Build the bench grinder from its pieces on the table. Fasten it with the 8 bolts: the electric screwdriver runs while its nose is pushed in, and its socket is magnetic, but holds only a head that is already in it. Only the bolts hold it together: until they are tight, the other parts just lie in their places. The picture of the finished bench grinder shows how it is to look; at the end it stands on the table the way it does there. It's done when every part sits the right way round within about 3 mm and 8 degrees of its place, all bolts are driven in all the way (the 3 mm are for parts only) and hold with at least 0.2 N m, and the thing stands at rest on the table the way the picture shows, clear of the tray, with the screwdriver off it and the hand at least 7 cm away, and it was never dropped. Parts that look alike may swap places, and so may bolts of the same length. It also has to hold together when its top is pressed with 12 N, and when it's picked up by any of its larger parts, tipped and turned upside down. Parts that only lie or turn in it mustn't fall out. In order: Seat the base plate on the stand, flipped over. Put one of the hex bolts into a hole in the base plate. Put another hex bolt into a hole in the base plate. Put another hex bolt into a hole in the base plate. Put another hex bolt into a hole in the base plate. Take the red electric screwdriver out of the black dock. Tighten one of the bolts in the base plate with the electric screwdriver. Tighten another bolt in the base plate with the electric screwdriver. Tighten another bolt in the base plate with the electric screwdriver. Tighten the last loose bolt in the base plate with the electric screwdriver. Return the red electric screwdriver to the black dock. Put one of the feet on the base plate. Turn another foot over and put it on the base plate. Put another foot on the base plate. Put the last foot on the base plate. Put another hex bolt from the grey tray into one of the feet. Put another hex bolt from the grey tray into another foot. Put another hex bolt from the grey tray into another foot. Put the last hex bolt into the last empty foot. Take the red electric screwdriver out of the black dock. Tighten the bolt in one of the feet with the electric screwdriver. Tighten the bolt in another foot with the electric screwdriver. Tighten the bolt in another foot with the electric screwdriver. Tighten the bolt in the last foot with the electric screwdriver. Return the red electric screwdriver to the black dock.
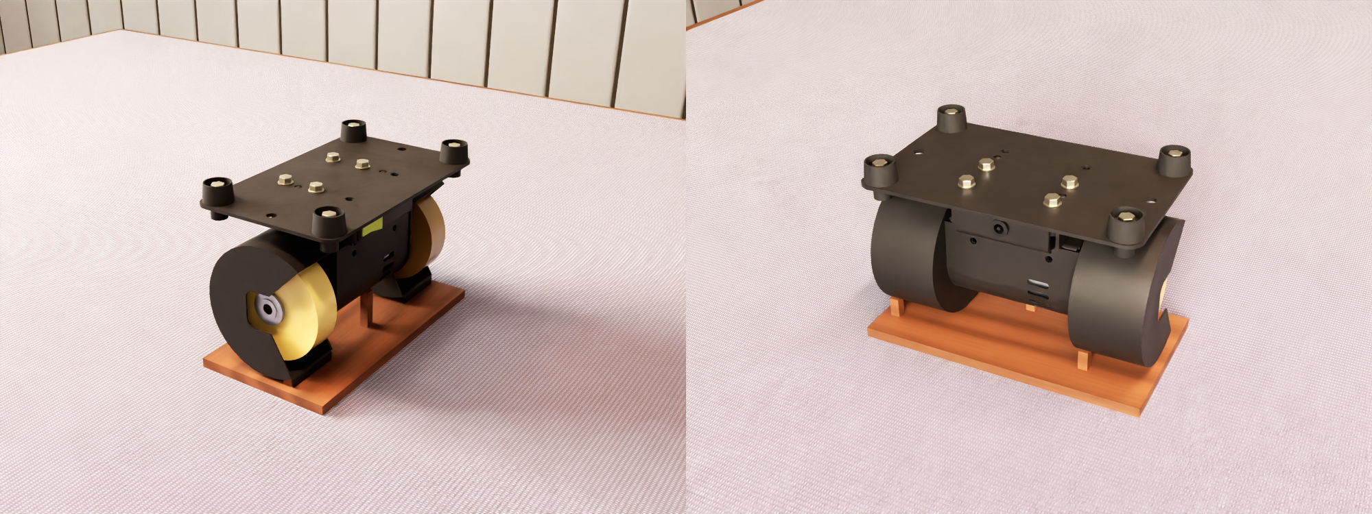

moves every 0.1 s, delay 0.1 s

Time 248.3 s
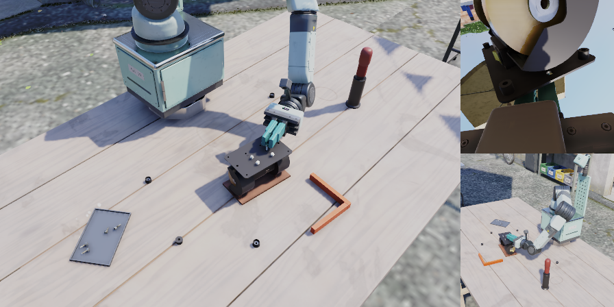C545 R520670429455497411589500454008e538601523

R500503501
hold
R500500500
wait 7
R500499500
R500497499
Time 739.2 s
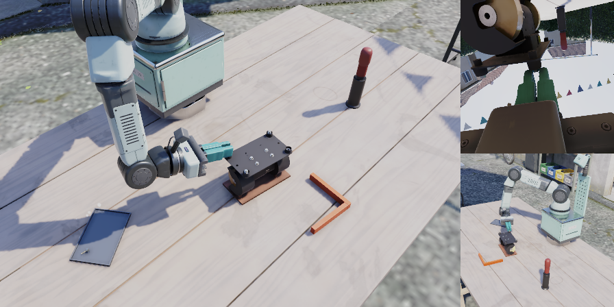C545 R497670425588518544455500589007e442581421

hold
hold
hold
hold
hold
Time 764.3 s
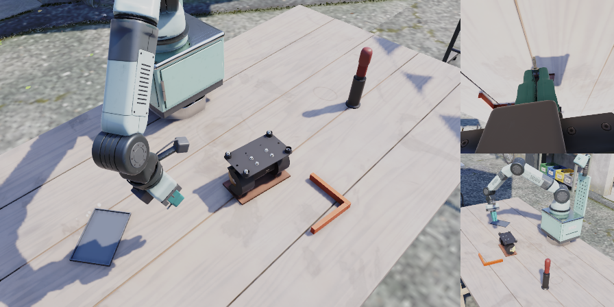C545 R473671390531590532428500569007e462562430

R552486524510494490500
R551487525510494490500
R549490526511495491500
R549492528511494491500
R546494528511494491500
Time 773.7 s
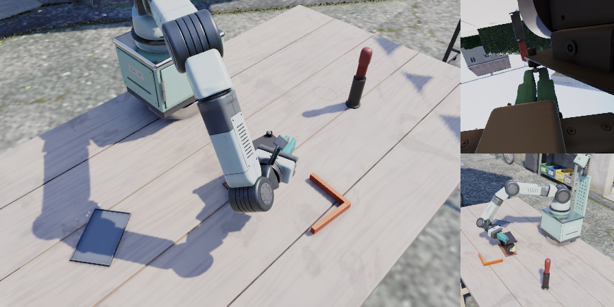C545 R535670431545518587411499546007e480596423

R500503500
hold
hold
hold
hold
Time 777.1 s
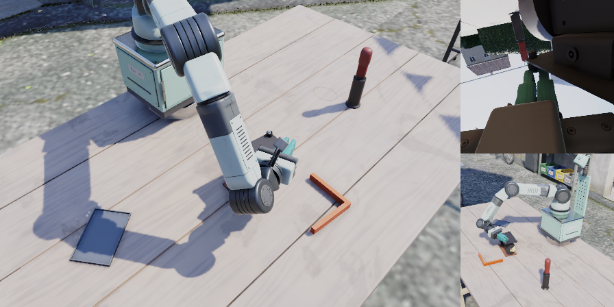C545 R535670431545518588411499546007e479598423

hold
hold
R500499500
hold
hold
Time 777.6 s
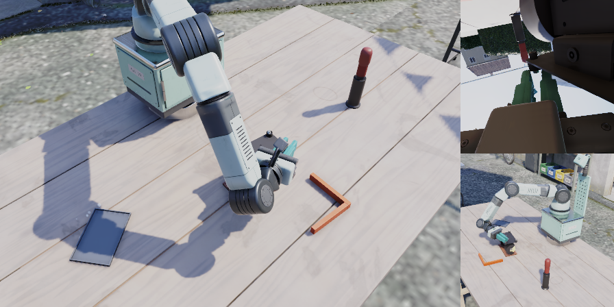C545 R535670430545518588411500546013e479598423

hold
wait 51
R500499500499500500500
R500497500
R500494500
R502491501499500500500
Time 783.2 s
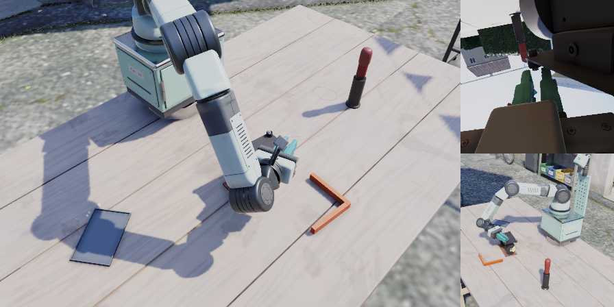C545 R535669431545519587411500546013e479596423

R505488503498500501500
R510487508496499502540
R515485513492498504540
R522484519489497505540
R529483524486496507529
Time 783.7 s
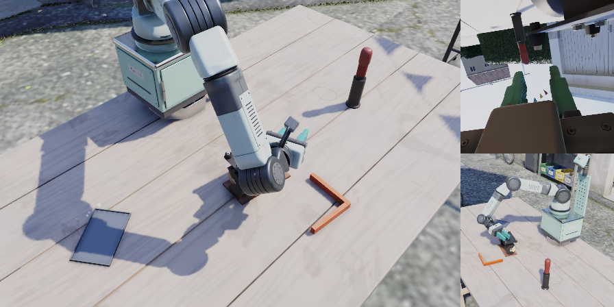C545 R541662436541531586410501543047e483582428

R533483529484495508500
R534484531483495508500
R534485532483496507500
R533486532483496507500
R533486534482495507500
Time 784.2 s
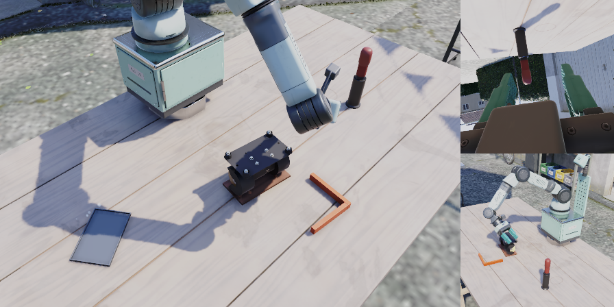C545 R559653453529560574406501535061e497561446

R532488535483495507500
R532489536482495506500
R530490537482496506500
R529490537482496505500
R529492537482495505500
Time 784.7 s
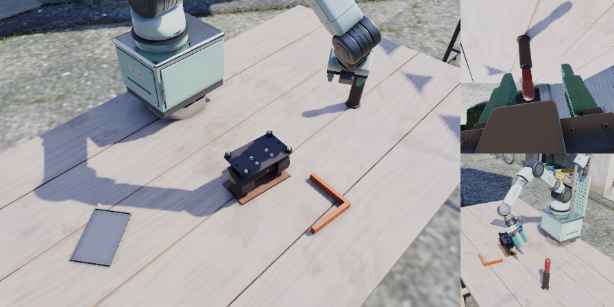C545 R575648472515584552404501527061e508549470

R529493539482495505500
R527495540482495505500
R525496539482496504500
R525496542481495504500
R522498539482496504500
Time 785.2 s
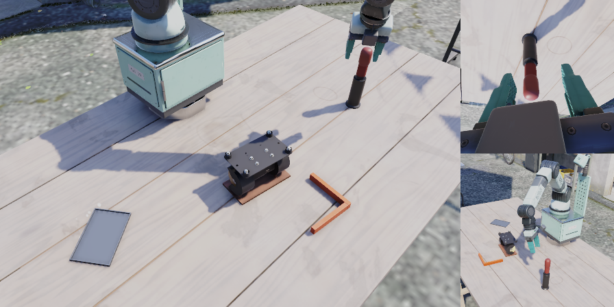C545 R589645494504597522402500518061e517548497

R521500538484496503500
R517503530487497502500
R513505524489497501500
R509505516493498501500
R504505508497499500500
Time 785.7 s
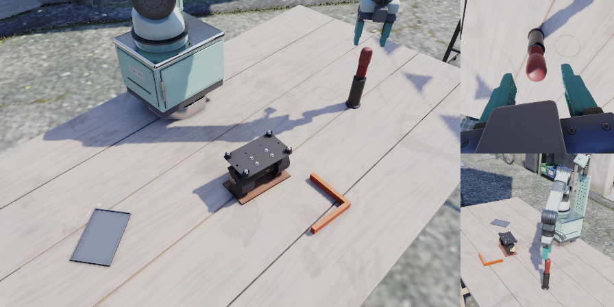C545 R597646509500600500401500512061e522554514

R501504502499500500500
R500502500
hold
hold
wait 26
R500504500
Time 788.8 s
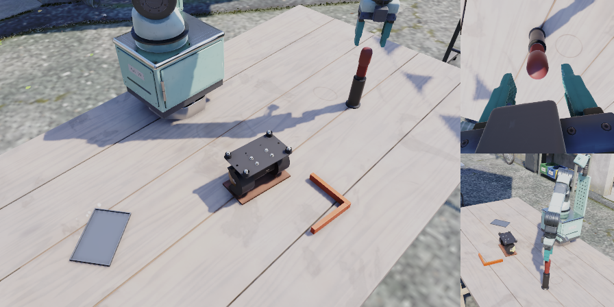C545 R597647509500600499401500512061e523554515

R500509500
R500517500
R500523500500500500490
R500525500
R500525500
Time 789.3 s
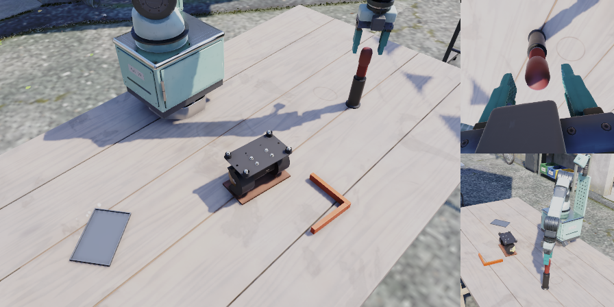C545 R597656509500600499401500512051e526559515

R500523500
R500522500
R501516500
R500510500
R500504500
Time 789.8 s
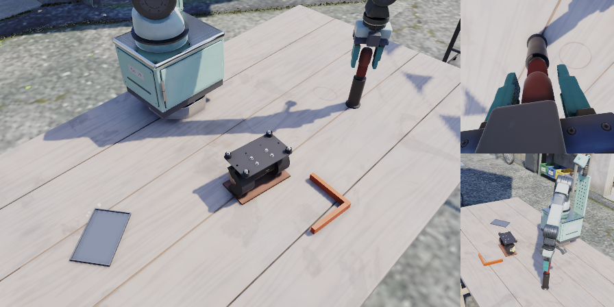C545 R597666509500600499401500512051e528564515

R500502500
hold
R500500500500500500460
R500500500500500500460
R500500500500500500460
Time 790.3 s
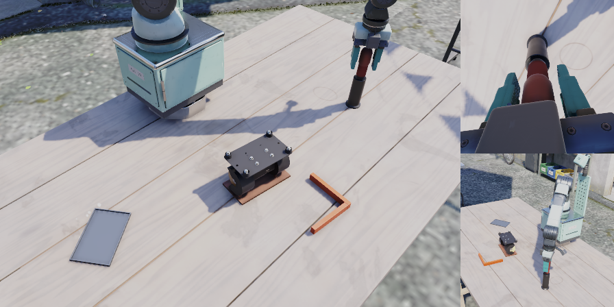C545 R597667509500600499401500512039e529564515

R500500500500500500461
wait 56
R500498501
R500495501
R500488500
R500481500
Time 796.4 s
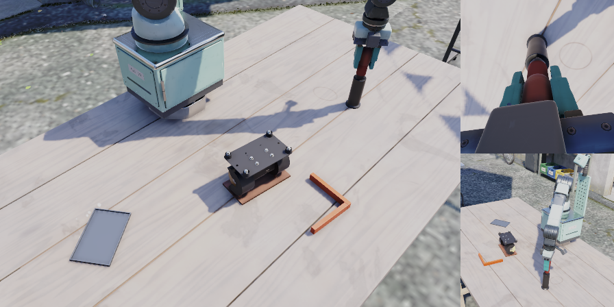C545 R597665510500600499401500512035e528563515

R501474499
R500469500
R501464500
R501465500
R499466495500499500500
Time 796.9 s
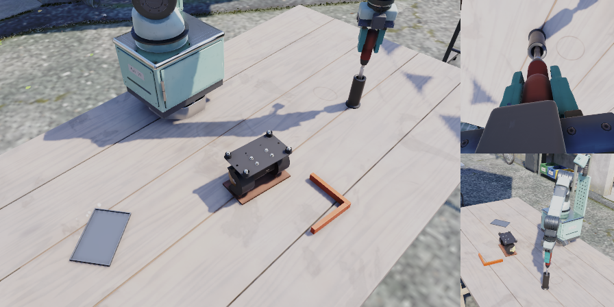C545 R597649510500600499401500512035e523555515

R495468490500498500500
R491472482500496500500
R487476474500495500500
R484480466500493500500
R480483459500491500500
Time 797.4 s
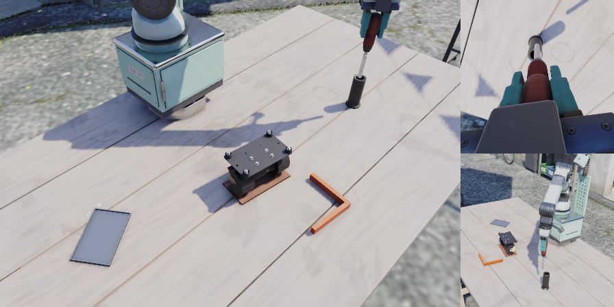C545 R592635498501600499400501504035e517546509

R476485455500491500500
R473487454499491500500
R471489453499490500500
R470490454500489501500
R469492454500489501500
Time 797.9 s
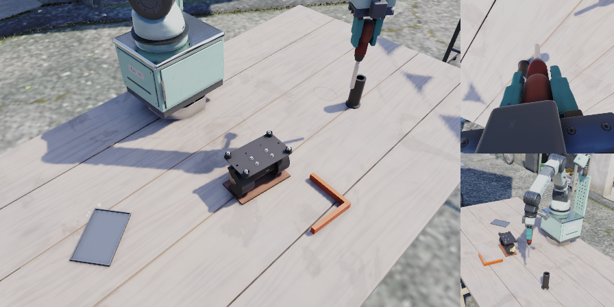C545 R578628473501600499401501486035e507537498

R468494456500490500500
R467496457500490500500
R466497459500490500500
R465499459500490500500
R464501460500490500500
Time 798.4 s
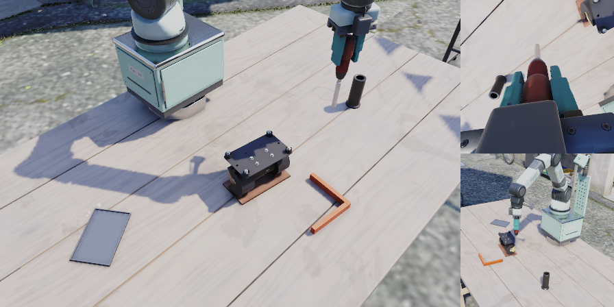C545 R561627450501600499406501467035e497532487

R463503461500490501500
R462504462500489501500
R465506466500490500500
R469510471500492500500
R474512476499493500500
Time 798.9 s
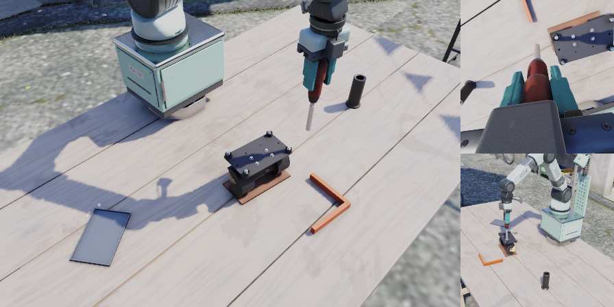C545 R542630431501600500413501451035e489531478

R480511483500494500500
R488508489
R495506495500499500500
R499504499
hold
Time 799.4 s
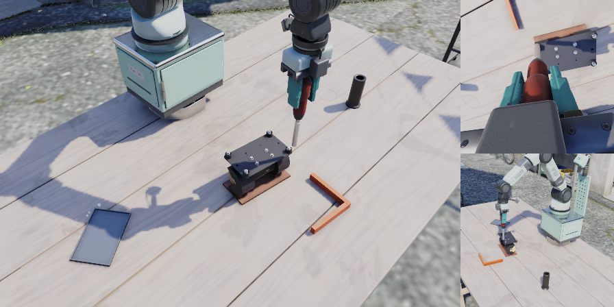C545 R537635425501600499416501446035e488532475

R500500500
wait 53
R499499501
R498500502500500501500
R498501503
R498502504
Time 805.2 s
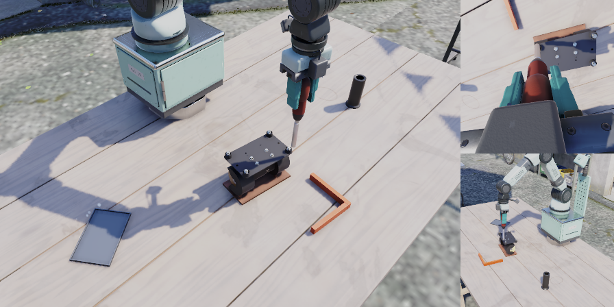C545 R536635426500600499416500446035e488532475

R498501504
R498501504
R498501503
R498501503
R498502503
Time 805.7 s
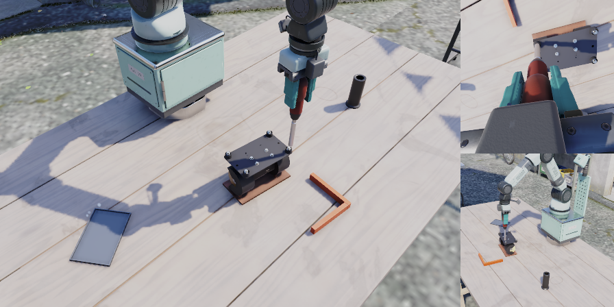C545 R535636428500600499416500446035e487531476

R499503502
hold
hold
hold
hold
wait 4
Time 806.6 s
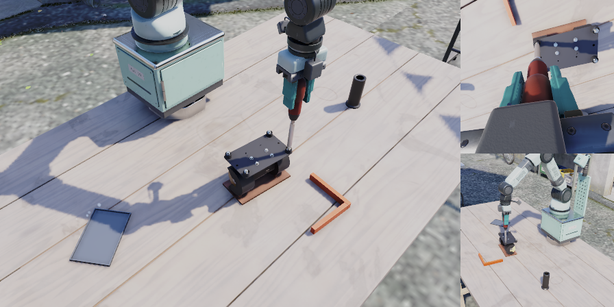C545 R535637429500600499416500446035e488531476

R500500500
R500501500
R500502500
hold
R500501500
R500501500
R500502500
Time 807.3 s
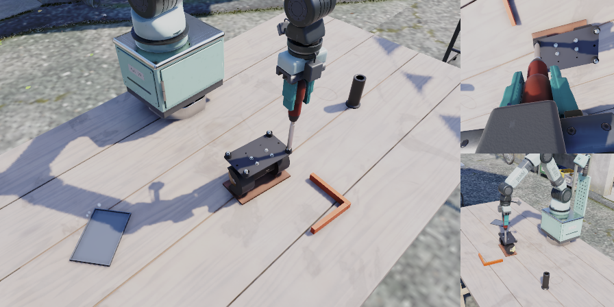C545 R535638429500600499416500446035e488532476

hold
R500501501
hold
R499502501
hold
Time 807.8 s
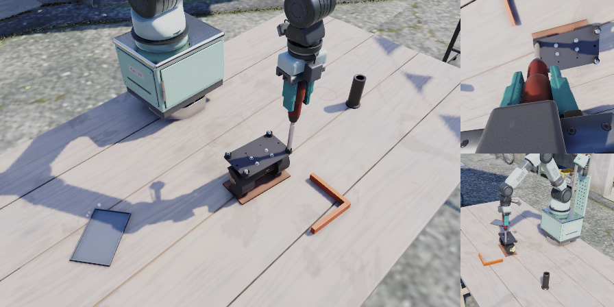C545 R535639429500600499416500446035e488532476

hold
R500501500
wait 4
R500503501
R500504501
hold
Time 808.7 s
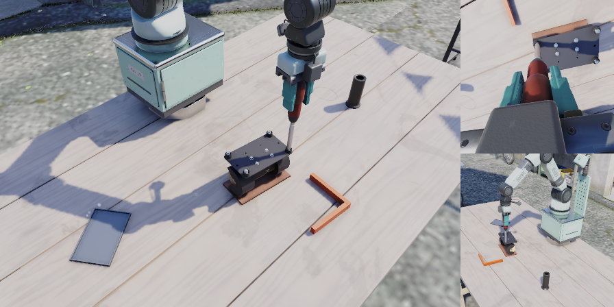C545 R534639429500600499416500446035e488532476

R499503501
R499504501
hold
R500504500
hold
